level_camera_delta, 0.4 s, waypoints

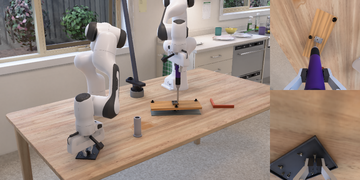R -244 748 1334, 0 100 0, -66 0 -75, 6. L 246 485 1844, 0 100 0, -36 0 93, 30. Camera 768, -1 31 95, 100 2 0

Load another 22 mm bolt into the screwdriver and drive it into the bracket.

R500504500500500500502 L501502500500500500470
